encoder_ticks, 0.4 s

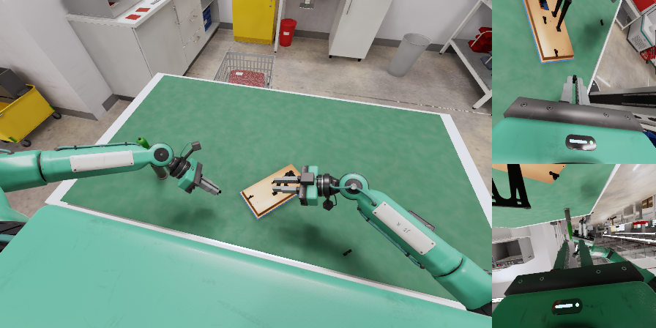R joints 26 40 -53 113 -84 43 123, 449 -5 214, 0 93 -36, -100 0 0, 20. L joints 43 67 -77 115 108 -41 -41, 415 198 154, -3 -75 -66, -89 -29 36, 8. Torso joints 750. Base. Camera 124 18 770, 56 13 -82, 23 -97 0
2345,2500,1447,3330,1097,2541,3445,20,2532,2815,1175,3362,3281,1582,1577,8,750,0,0,2048

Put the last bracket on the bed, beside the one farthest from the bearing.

2352,2468,1427,3312,1066,2531,3459,20,2456,2714,1269,3327,3417,1625,1230,0,752,0,0,2048
